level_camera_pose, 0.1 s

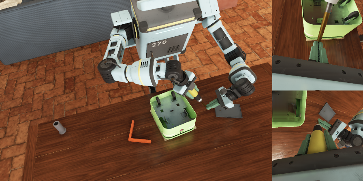R 180 819 629, 50 87 3, 62 -38 68, 36. L 273 960 635, -74 67 -4, -6 0 100, 2. Base. Camera 1862, -10 77 63, 99 13 0
R545705407550587503562462568036 L568740409426567496494500600002 B500500500

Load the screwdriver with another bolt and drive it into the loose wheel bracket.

R545705407550587502562462568026 L567740409426567496495500600000
